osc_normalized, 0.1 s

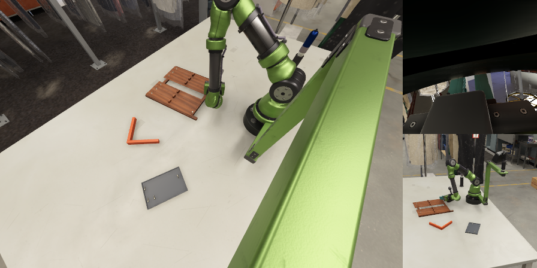R 313 -68 35, 49 -81 -33, 86 51 0, 20. Camera 19 448 528, 28 -38 -88, -80 -59 0

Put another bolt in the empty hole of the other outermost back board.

[-0.008, 0.036, 0.039, 0.022, 0.016, 0.014, 0.55]
